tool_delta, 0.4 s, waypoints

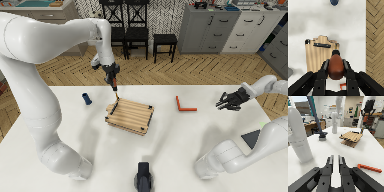R 442 613 432, -92 23 -32, -33 0 94, 13. L -185 551 567, 2 100 1, 18 -1 98, 34. Camera 1581, 0 77 63, 100 0 0

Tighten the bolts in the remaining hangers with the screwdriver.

R500500500500500500500 L507501503500500500466
